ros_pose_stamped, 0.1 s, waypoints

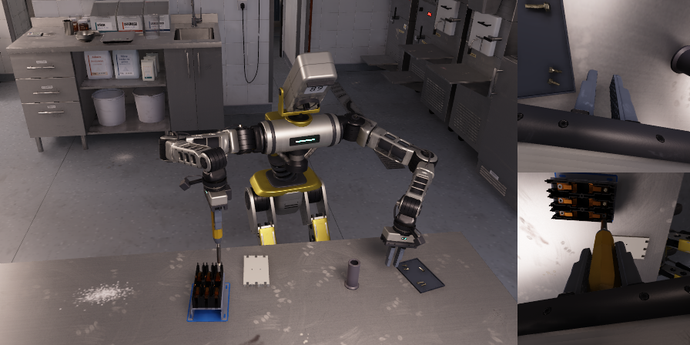R 439 -401 1030, 0 0 -100, -100 -2 0, 30. L 521 169 807, 8 -21 -97, -17 -97 19, 18. Base. Camera 1615 -610 1864, -84 24 -49, 28 96 0
right_pose: {position: {x: 0.4391, y: -0.4013, z: 1.0297}, orientation: {x: 0.714, y: -0.700, z: 0.001, w: 0.001}}
right_gripper: {position: 0.0297}
left_pose: {position: {x: 0.5206, y: 0.1686, z: 0.8071}, orientation: {x: 0.990, y: -0.079, z: 0.049, w: 0.102}}
left_gripper: {position: 0.0184}
base: {forward: 0.0000, left: 0.0000, turn_left: 0.000}

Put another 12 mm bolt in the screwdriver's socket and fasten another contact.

right_pose: {position: {x: 0.4390, y: -0.4010, z: 1.0309}, orientation: {x: 0.713, y: -0.701, z: 0.002, w: 0.000}}
right_gripper: {position: 0.0000}
left_pose: {position: {x: 0.5758, y: 0.2219, z: 0.8029}, orientation: {x: 1.000, y: 0.000, z: 0.010, w: 0.024}}
